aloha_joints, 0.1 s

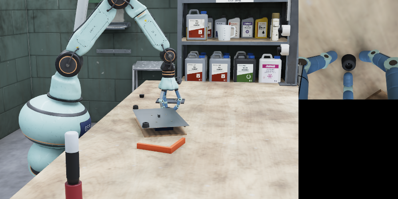R joints -14 22 113 -5 34 78, 410 109 777, 0 -1 -100, 51 -86 1, 44, tips 0 -30 147, 26 15 146, -26 15 147. Torso joints 155. Base. Camera 685 -1849 1244, -18 96 -21, 98 18 -1
[-0.245, 0.384, 1.977, -0.086, 0.588, 1.360, 0.31, 0.000, -0.030, 0.147, 0.026, 0.015, 0.146, -0.026, 0.015, 0.147, 0.155, 0.000, 0.000, 0.000]

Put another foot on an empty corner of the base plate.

[-0.245, 0.383, 1.978, -0.086, 0.588, 1.361, 0.27, 0.000, -0.025, 0.147, 0.022, 0.013, 0.146, -0.021, 0.013, 0.147, 0.155, 0.000, 0.000, 0.000]
